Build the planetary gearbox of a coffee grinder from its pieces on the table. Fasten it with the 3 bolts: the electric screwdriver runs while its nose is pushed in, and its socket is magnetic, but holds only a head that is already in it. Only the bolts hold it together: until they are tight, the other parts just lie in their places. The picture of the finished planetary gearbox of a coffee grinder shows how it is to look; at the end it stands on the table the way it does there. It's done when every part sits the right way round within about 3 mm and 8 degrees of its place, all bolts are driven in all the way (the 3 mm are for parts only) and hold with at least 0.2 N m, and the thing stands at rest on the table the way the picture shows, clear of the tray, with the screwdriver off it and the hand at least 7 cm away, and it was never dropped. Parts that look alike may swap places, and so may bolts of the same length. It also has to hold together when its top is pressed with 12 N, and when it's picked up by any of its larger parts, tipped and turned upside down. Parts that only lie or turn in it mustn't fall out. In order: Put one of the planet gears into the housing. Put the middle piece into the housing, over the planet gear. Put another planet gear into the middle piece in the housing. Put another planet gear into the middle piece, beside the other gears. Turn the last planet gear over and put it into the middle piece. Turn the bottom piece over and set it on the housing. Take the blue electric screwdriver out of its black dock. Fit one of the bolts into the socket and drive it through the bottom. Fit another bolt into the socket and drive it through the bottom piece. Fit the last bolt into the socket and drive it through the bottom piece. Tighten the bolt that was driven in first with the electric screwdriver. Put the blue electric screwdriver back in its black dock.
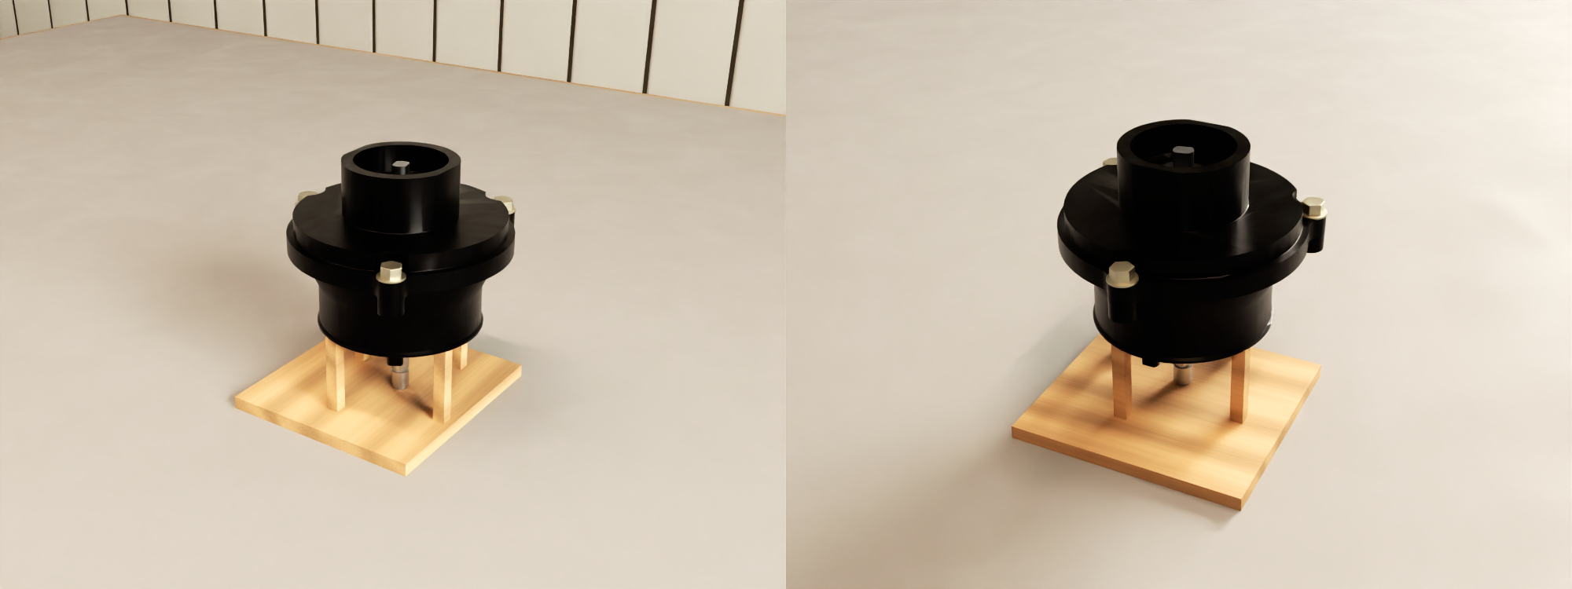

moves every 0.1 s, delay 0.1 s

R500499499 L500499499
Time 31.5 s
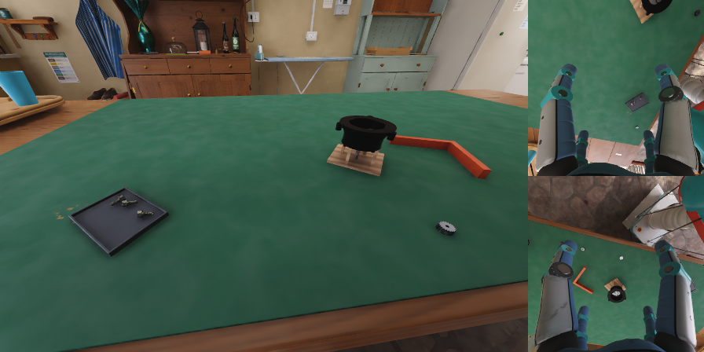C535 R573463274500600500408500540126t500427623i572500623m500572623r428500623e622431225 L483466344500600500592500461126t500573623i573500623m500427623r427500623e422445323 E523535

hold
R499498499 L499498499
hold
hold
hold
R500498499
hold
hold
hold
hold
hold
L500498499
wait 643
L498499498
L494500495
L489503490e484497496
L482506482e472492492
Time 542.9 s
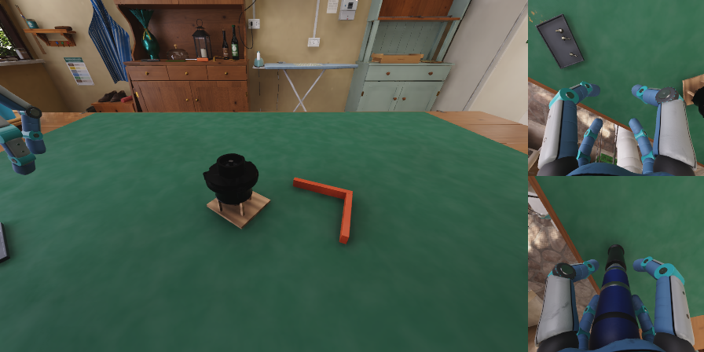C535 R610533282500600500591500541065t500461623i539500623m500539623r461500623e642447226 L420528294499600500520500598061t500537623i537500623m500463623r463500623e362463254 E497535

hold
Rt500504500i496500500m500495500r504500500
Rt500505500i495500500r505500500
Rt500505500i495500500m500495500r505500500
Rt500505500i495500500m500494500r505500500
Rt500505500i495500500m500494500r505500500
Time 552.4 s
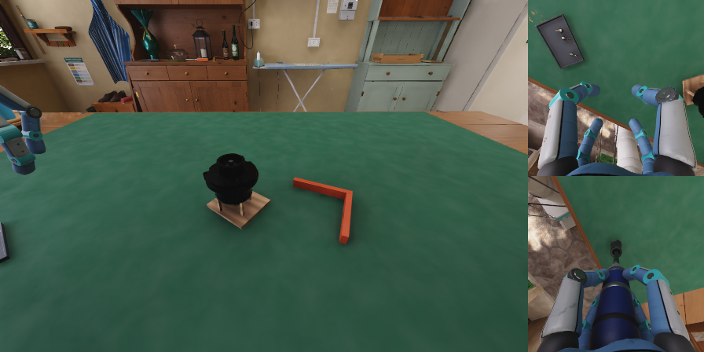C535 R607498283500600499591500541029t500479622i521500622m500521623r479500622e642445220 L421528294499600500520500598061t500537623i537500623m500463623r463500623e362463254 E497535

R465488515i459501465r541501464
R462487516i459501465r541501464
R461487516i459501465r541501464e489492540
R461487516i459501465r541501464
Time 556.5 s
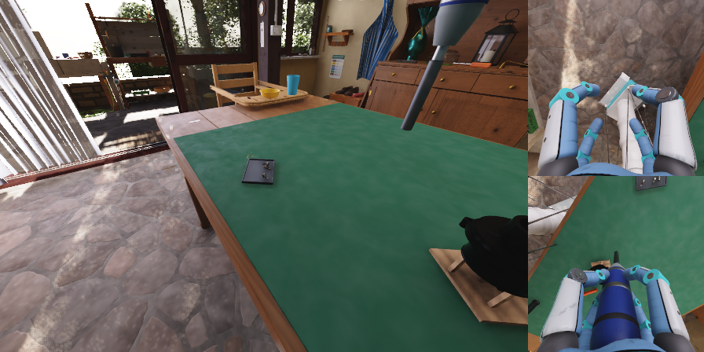C535 R546484313500600500584500555029t500479622i521500622m500521623r479500622e615433280 L404525283499600500505500600061t500537623i537500623m500463623r463500623e357454235 E497535

R501497495500502500500i459501465r541501464 L498498504500502500500 B502545556
R500497496500502500500i459501465r541501464 L499499505 B501547553
R499497497i459501465r541501464 L498499504500501500500 B500550550
R499497496500501500500i459501464r541501464 L498499503501502500500 B500552546
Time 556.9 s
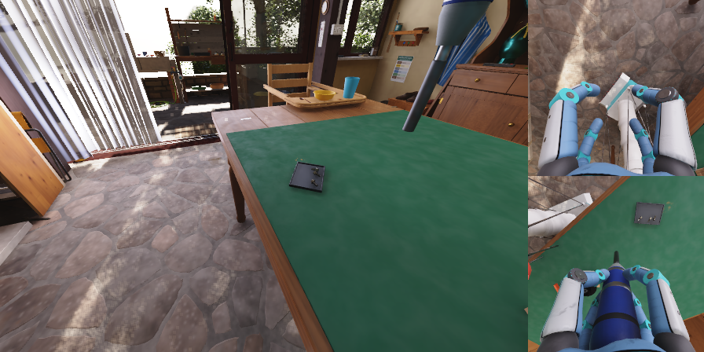C535 R545486310500600500585500553029t500479622i521500622m500521623r479500622e614434279 L402527284500600500507500600061t500537623i537500623m500463623r463500623e356456234 E497535

R500497496500502500500i459501464r541501464 L499498504 B500555541
R501498496500502500500i459501465r541501464 L500498505500502500500 B499557537
R502498496500502500500i459501465r541501464 L500499506 B498558533
R503497495500502500500i459501465r541501464 L501499506500502500500 B498560527
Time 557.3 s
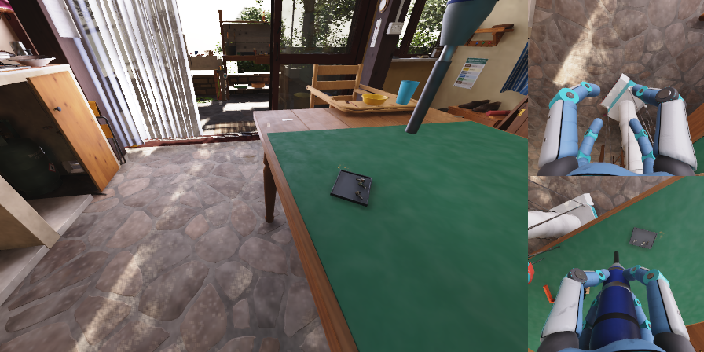C535 R547491307501600500587500550029t500479622i521500622m500521623r479500622e615440277 L403533286500600500510500599061t500537623i537500623m500463623r463500623e357462234 E497535

R503497495500502500500i459501465r541501464 L502498506500503500500 B498562521
R504498495500502500500i459501465r541501464 L503498507500503500500 B498564516
R505497494500503500500i459501465r541501464 L504498507500502500500 B497565510
R505497494500503500500i459501465r541501464 L504498507500502500500 B497566505
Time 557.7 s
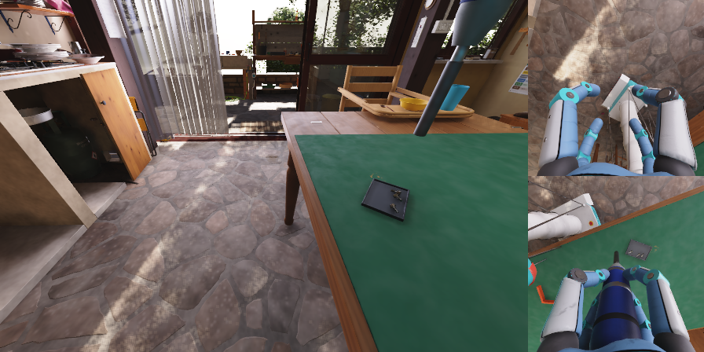C535 R549481307501600499589500545029t500479622i521500622m500521623r479500622e616429279 L404523293500600500516500599061t500537623i537500623m500463623r463500623e358453239 E497535

R504497494i459501465r541501464 L503497502 B496565520
R492497500501498500500i459501465r541501464 L493498490500498501500 B497564534
R487497504501496500500i459501465r541501464 L489500486500497500500 B499565529
R495497501500499500500i459501465r541501464 L496500497500499500500 B507566509
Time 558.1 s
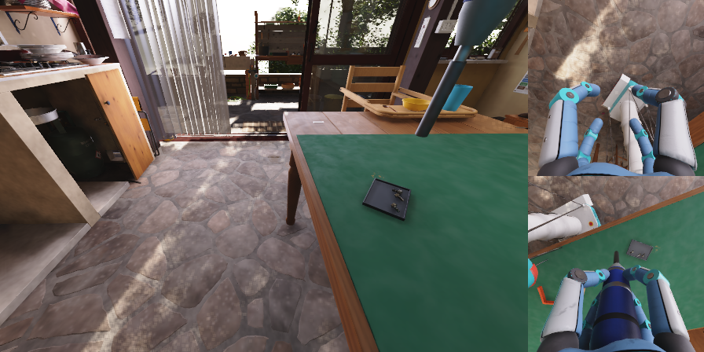C535 R546481308500600500588500547029t500479622i521500622m500521623r479500622e616429279 L401522290499600500513500599061t500537623i537500623m500463623r463500623e357454240 E497535

R513498494499504500500i459501464r541501464 L512498513500504500500 B518567490
R522499491500506500500i459501464r541501464 L519498522500506500500e508506526 B531566480
R517499492500505500500i459501465r541501464 L515499519500505500500 B542565479
R508497496500503500500i459501465r541501464 L508500511500503500500 B551564479
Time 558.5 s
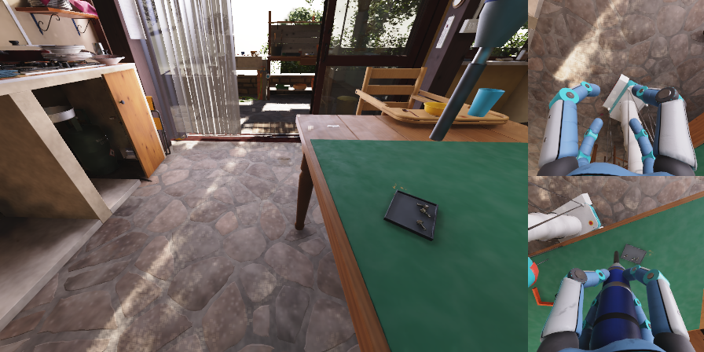C535 R557487304500600500591499541029t500479622i521500622m500521623r479500622e622435275 L411528298499600500521500598061t500537623i537500623m500463623r463500623e362461243 E497535

R504497498i459501465r541501464 L504499505 B559563479
R504497499500501500500i459501465r541501464 L503498502500501500500 B565562478
R503498500i459501465r541501464 L503498501 B567561478
R502497499i459501464r541501464 L502499500 B566560478
